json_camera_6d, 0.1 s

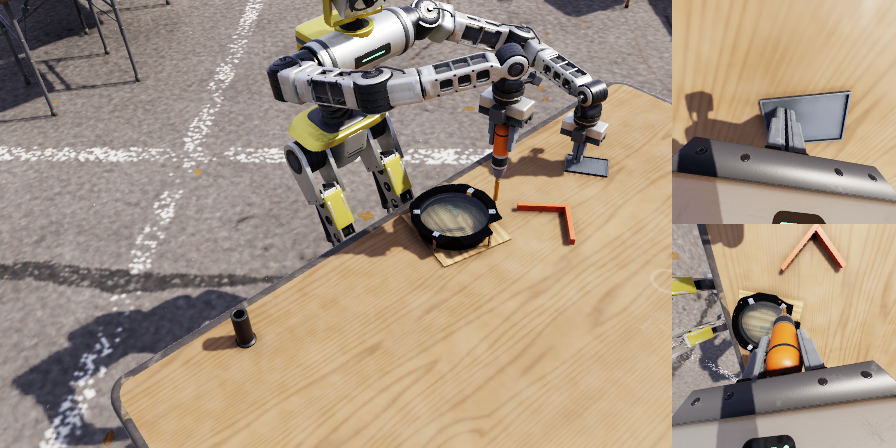R 384 -189 1499, 8 72 69, 74 42 -53, 36. L 685 -190 1835, 7 73 68, 78 38 -49, 2. Base. Camera 1188, -8 -73 -68
{"right": {"position": [0.384, -0.189, 1.499], "rotation": [0.666, -0.552, 0.501, 0.741, 0.417, -0.526], "gripper": 0.036}, "left": {"position": [0.685, -0.190, 1.835], "rotation": [0.618, -0.570, 0.541, 0.783, 0.383, -0.490], "gripper": 0.002}, "base": [0.000, 0.000, 0.000]}

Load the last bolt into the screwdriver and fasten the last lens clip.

{"right": {"position": [0.384, -0.191, 1.498], "rotation": [0.666, -0.552, 0.501, 0.741, 0.416, -0.527], "gripper": 0.026}, "left": {"position": [0.683, -0.200, 1.826], "rotation": [0.618, -0.570, 0.541, 0.783, 0.382, -0.491], "gripper": 0.000}, "base": [0.000, 0.000, 0.000]}
